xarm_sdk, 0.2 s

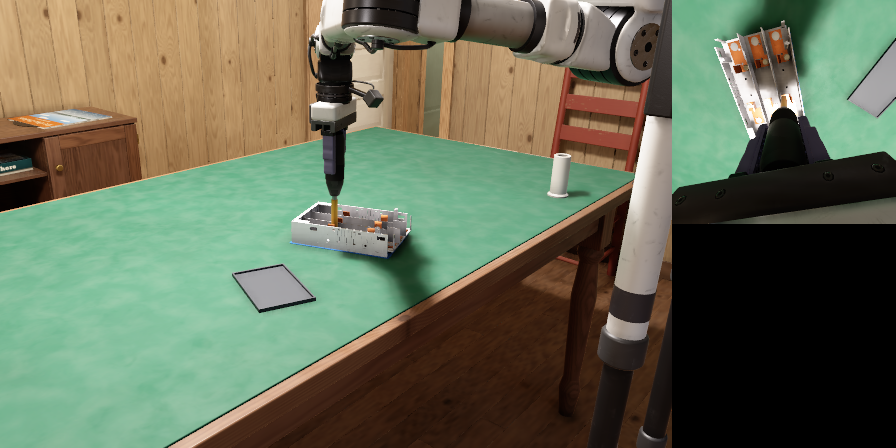R 689 97 919, 0 0 -100, -36 93 0, 36. Base. Camera -87 933 1224, 64 -69 -35, -73 -68 0
arm.set_servo_cartesian([688.8, 96.6, 918.8, -180.0, 0.3, -159.2])
arm.set_gripper_position(282)
base.move(0.0, 0.0, 0.0)

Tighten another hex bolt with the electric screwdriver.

arm.set_servo_cartesian([688.4, 96.1, 911.8, -180.0, 0.1, -159.4])
arm.set_gripper_position(1)
base.move(0.0, 0.1, 0.0)
